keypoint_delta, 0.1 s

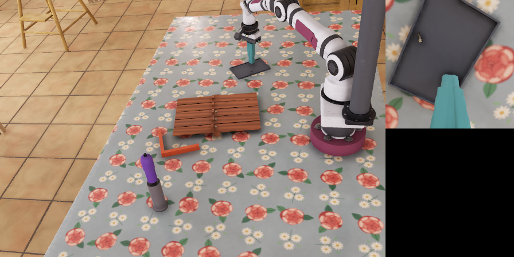R 120 937 1539, 0 100 0, -68 0 73, 0. Camera 959, -9 64 77, 99 14 0

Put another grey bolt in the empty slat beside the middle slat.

R500502500500500499500500499
